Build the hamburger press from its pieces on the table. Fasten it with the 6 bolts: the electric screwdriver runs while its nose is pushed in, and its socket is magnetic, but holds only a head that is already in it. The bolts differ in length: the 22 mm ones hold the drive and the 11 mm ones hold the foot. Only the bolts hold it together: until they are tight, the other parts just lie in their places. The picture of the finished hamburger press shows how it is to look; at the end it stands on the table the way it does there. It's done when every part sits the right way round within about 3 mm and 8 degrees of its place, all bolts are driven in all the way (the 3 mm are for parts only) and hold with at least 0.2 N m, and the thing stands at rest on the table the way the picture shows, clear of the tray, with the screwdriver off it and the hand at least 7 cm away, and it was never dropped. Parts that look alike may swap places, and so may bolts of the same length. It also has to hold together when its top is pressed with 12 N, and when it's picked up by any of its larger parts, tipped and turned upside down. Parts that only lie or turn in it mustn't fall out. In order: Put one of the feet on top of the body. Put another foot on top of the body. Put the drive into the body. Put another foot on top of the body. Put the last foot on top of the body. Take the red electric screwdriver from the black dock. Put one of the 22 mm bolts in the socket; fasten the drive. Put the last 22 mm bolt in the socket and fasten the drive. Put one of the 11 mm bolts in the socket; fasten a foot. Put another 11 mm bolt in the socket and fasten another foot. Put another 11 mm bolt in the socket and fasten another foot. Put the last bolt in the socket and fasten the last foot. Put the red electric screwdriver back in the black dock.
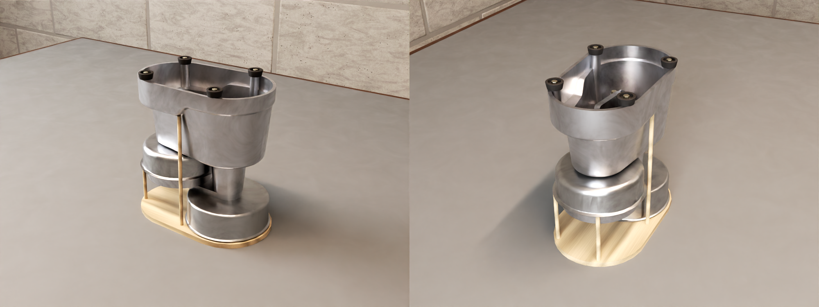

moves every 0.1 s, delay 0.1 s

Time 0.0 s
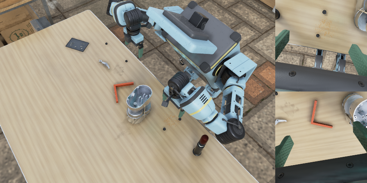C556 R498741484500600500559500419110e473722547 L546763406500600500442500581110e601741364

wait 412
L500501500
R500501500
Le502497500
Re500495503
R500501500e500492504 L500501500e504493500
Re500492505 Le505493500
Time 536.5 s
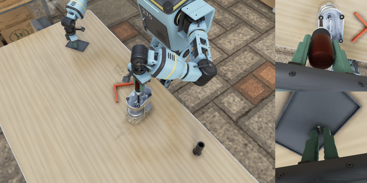C556 R390828576501600500547500412010e430744635 L504737421499600500442500581037e575712422

hold
hold
R500501500500500500490
hold
hold
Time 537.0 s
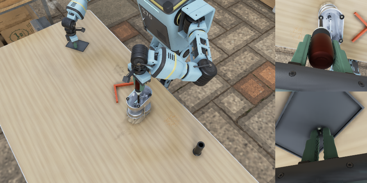C556 R390828576500600500547500412003e430744635 L504737421499600500442500581037e575712422

hold
hold
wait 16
R500499500 L498499502
R500491500 L493498507e496493501
R500480499 L487498515e491487501
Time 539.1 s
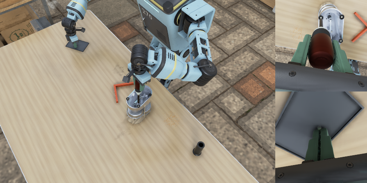C556 R390828576501600500547500412001e430743636 L503737421499600500442500581037e574711423

R501466497499501499500 L477497526e483481502
R507461493497504497500 L469499535e473480503
R516464477492510494500e497487505 L466495539e469477506
R527478464490515490500 L467497539e467482508
R530484457488517488500 L467496538
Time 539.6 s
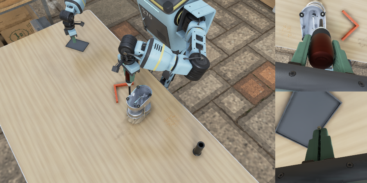C556 R393812571505600494540493409001e429738639 L491737436500600500442500581037e564703424

R532488455487518486500 L467498538
R534490456488518484500 L466499539e460494513
R532489456489518483500 L466497540
R533489455490517482500 L466497540
R532488454490517482500 L466497539
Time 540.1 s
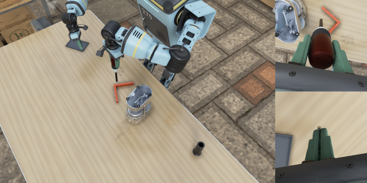C556 R410805547524592468502467406001e429742634 L472736458500600500442500581037e543698431

R533488454491516481500 L468498537e464493524
R533488456492515480500 L472498533
R532487456492515479500 L480497524
R533489457493514478500 L487500515
R532487456494513478500 L494499507
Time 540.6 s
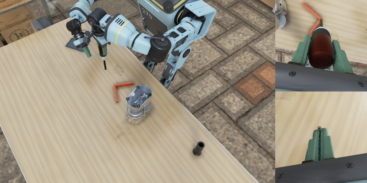C556 R430797519543569442456460420001e430752623 L456735478500600500442500581037e524696445

R531487456494512478500e505517478 L498498502
R531487457494510477500
R532487457495509476500 L500499500
R531486456495508475500
R530487459496507476500
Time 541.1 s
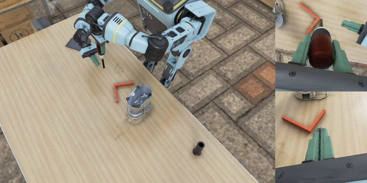C556 R447790495554540426427479435001e435763608 L455735479499600500442500581037e523696445

R527485464497506479500
R521483471497504483500
R512481484498502490500
R504481496
R500486500
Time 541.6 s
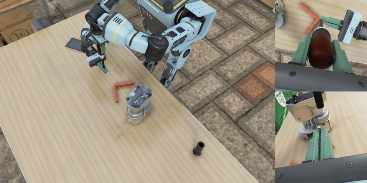C556 R457781480558519421419500441001e439767599 L455735479499600500442500581037e523696445

R500495501500500500500
hold
hold
R500500500
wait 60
L502501501
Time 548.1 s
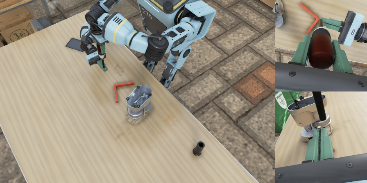C556 R457778480558519421419500441001e439767599 L455735479499600500442500581037e523696445

L505504503
L505507503
L504507503
R500499500 L502505502
L501503501
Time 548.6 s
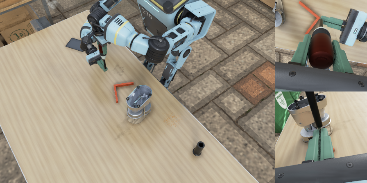C556 R457778480558519421419500441001e439767599 L457738480499600500442500581037e524698444

L501501500500506500500
L501501500500515500500e500499500
L500501500500523499500
R500498500499500499500 L500500500500529499500
R500499500 L500501500500532500500
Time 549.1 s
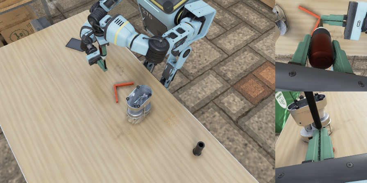C556 R457779480558519421419500441001e439766599 L457738480500600500465500594037e524698444

L500501500500534500500
L500501500500534500500e500501500
L500501500500533500500
L500500500500533500500
L500501500500533500500
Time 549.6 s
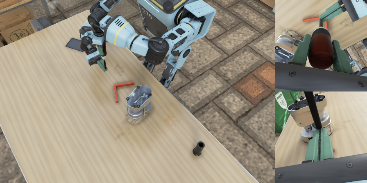C556 R457778480558519420419500441001e439767599 L457739480500600500534500594037e524700444

L500499500500528500500
L500499500500521500500
L500499500500513500500
hold
L500500500500501500500
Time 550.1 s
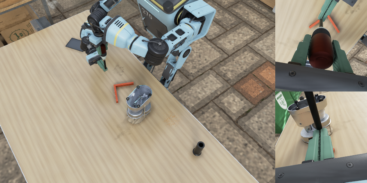C556 R457778480558518420419500441001e439767599 L457738480500600501563500577037e523701444

hold
hold
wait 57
R500499500500500500514
R500500500500500500510
hold
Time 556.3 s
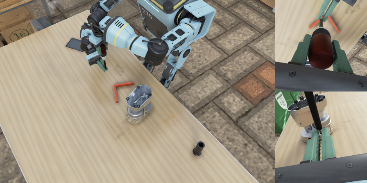C556 R457778480558519420419500441012e439767599 L457739480500600501563500577037e523701444

hold
hold
R497499505
R492497511
R490496514
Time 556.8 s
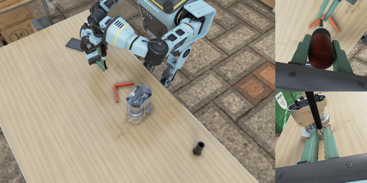C556 R456778481558519420419500441011e439767600 L457739480500600501563500577037e523701444

R491497513
R493498510
hold
hold
hold
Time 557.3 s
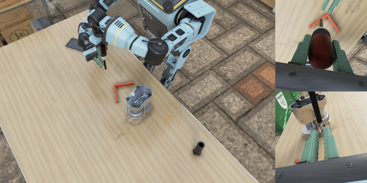C556 R453777486558519420419500441011e438766605 L457739480500600501563500577037e523701444

hold
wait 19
L506499497e506497495
L514499492
L525498484
R500499500500500501540 L536497477
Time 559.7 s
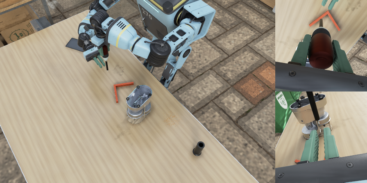C556 R452777486558519420419500441011e437766605 L463739476499600500563500577037e529701439

R498499505501500501540 L543498474500500500500e542502476
R494498513503500502540 L544498474e547493478
R487496526505500504531 L544497474e549490481
R482497538508500506500 L544499473
R478492544509500507500 L543496473
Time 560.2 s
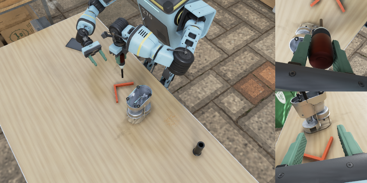C556 R447775497556528422419499442059e434760615 L487738461499600500563500577037e554700427

R477493546510500507500 L544497472
R477493546510499507500e491469536 L544498472e550504493
R477493547510499507500 L544498473
R476493547510500508500 L543498473
R476493547510500508500 L542499474
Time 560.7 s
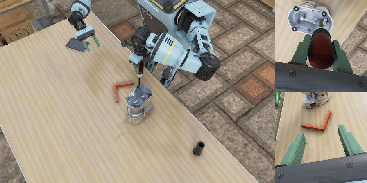C556 R435771523550550429419499442059e430744635 L511738445499600500563500577037e582704423

R476492547510499507500 L532503480
R476493547510499507500 L519510488
R478494542509500507500 L508510495
R481494536508500506500 L502505498
R487495525506499504500 L500501500
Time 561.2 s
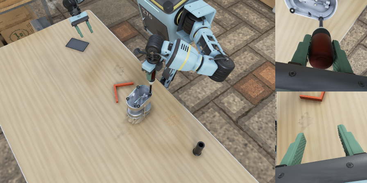C556 R423768547543568440419499442059e433732650 L520741439499600500563500577037e594707424

R492497515504499502500
R496499507
hold
hold
hold
hold
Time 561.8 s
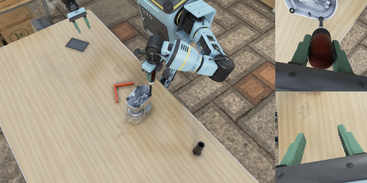C556 R421767551542570443419500441059e434731651 L520741439499600500563500577037e594707424

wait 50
L500500500
L500502500
L500503499
L500504499
L500504500
L500503501
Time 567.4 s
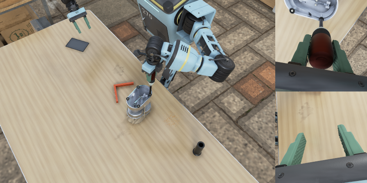C556 R421767551542570443419500441059e434731651 L520743438499600500563500577037e594708424

L500499500
hold
hold
hold
hold
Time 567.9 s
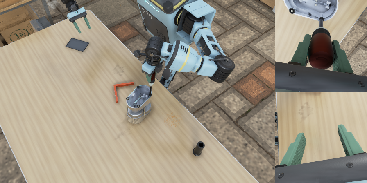C556 R421767551542570443419500441059e434731651 L520743438499600500563500577037e594708424

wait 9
L501499501
L501500501
L500501501
L500502500
L500503500
L500502500
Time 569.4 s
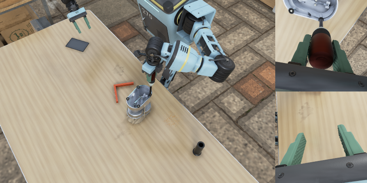C556 R421767551542570443419500441059e434731651 L521744439499600500563500577037e594708424

L500501500
hold
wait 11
L500501501
L500502501
L500503500
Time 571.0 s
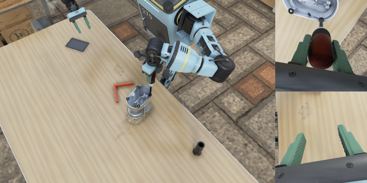C556 R421767551542570443419500441059e434731651 L521745439499600500563501577037e594708424

L500504500
hold
L501503500
hold
L500504500
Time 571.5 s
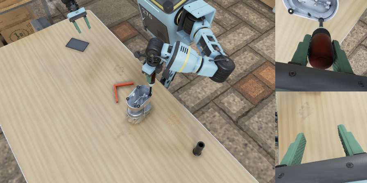C556 R421767551542570443419500441059e434731651 L521745439499600500563501577037e595709425

L500504500
hold
L500504500
hold
hold
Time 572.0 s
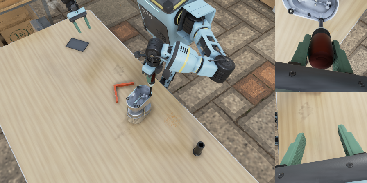C556 R421767551542570443419500441059e434731651 L521746439499600500563500577037e595709424

hold
L500504500
hold
L500504500
hold
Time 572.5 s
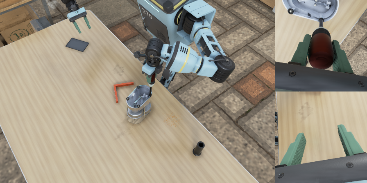C556 R421767551542570443419500441059e434731651 L521746439499600500563500577037e595709424

L500504500
hold
L501504500
hold
L500504500
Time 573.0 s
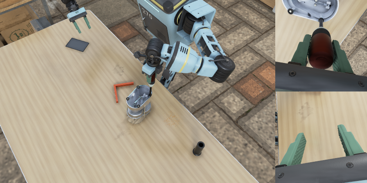C556 R421767551542570443419500441059e434731651 L521746439499600500563501577037e595709425

hold
L500505500
hold
hold
hold
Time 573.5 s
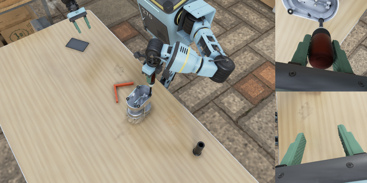C556 R421767551542570443419500441059e434731651 L521747439499600500563501577037e595709425

hold
hold
hold
hold
L500505500
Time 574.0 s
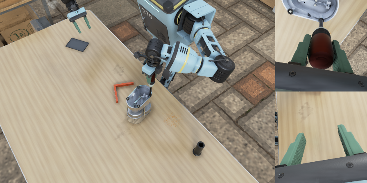C556 R421767551542570443419500441059e434731651 L521747439499600500563501577037e595709424

hold
hold
hold
hold
hold
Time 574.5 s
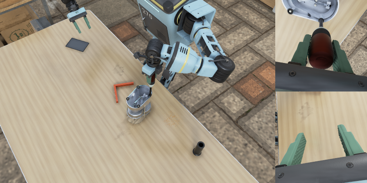C556 R421767551542570443419500441059e434731651 L521747439499600500563500578037e595709424

hold
hold
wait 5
Le482560498
hold
hold
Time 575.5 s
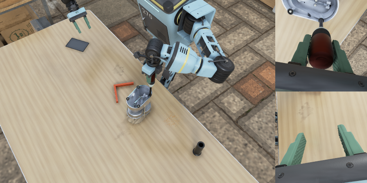C556 R421767551542570443419500441059e433731651 L520747439500600499564501577037e593712424

hold
L502503499
L500501500500500500500e502497500
L500498500
L500496500e501493500
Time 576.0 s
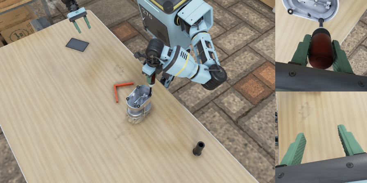C556 R421767551542570443419500441059e434731651 L521746439499600500564501577037e590723424

L501490500
L501480500e498485499
L500479500
L500482500
L500489500e498493499
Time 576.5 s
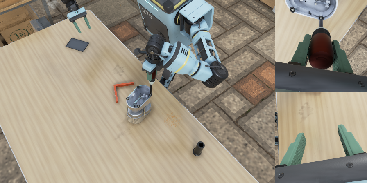C556 R421767551542570443419500441059e434730651 L521740439499600500563500577037e589718424

hold
hold
hold
hold
hold
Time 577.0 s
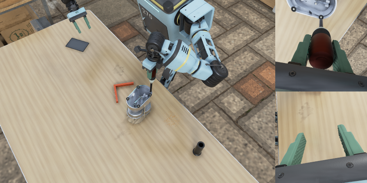C556 R421767551542570443419500441059e434730651 L521737439499600500564500577037e589716423

hold
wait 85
L501499499e503496500
L506500494e511493502
L513502488
L523503478e531495507
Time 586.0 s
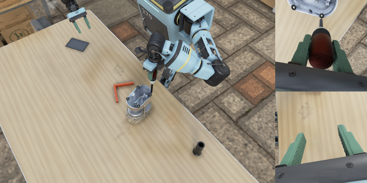C556 R421767551542570443419500441059e434731651 L522737437499600500564500577037e591715424

L532506469
L537505465
L538505465
L537505465
L537505464
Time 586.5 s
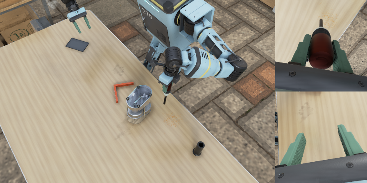C556 R421767551542570443419500441059e434731651 L542741417499600500564500577037e614713431

L537505463
L537506463
L537506464
L536506464
L536506464
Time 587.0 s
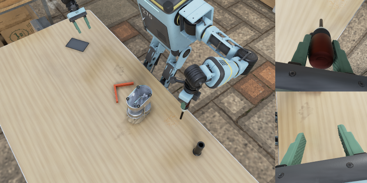C556 R421767551542570443419500441059e434731651 L563745396499600500564500577037e625710438

L536506465
L536506465
L536507465
L532512469
L526517475
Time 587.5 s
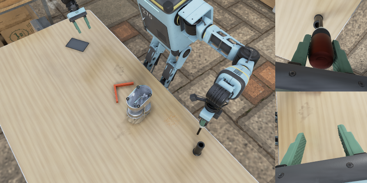C556 R421767551542570443419500441059e434731651 L582750377499600500563500577037e626710439

L513523485
L503525494
L499518500
L499508501
L499502501
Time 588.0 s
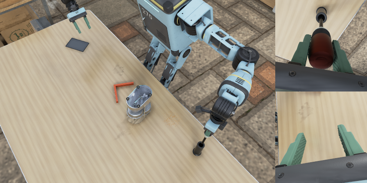C556 R421767551542570443419500441059e434731651 L586760373500600500564500577037e626710439

hold
hold
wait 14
L500502500
L501508500
L501515500501500500500
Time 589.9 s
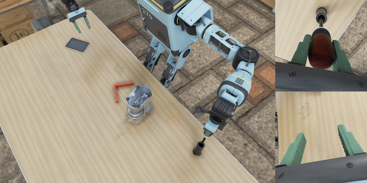C556 R421767551542570443419500441059e434731651 L586762373499600500564501577037e626710439

L501521500
L500526500
L500528500
L500528501
L500527501
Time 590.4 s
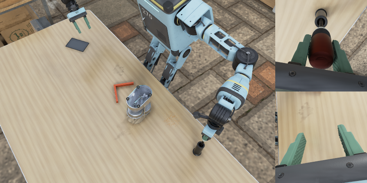C556 R421767551542570443419500441059e434731651 L586776373499600501563500577037e626711438

L500526501
L500523500
L501518500
L500512500
L500508501
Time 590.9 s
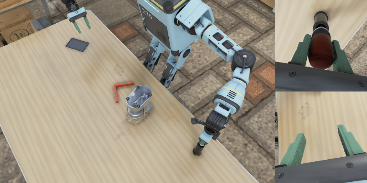C556 R421767551542570443419500441059e434731651 L586789373499600501563500577037e624713437

L500506501
L500504500
L500501500500500499500
L501500501
hold
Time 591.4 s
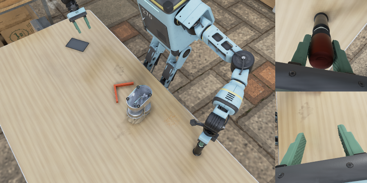C556 R421767551542570443419500441059e434731651 L586791373500600500563500577037e623714436

hold
hold
hold
L501499500500500500523
L501500500
hold
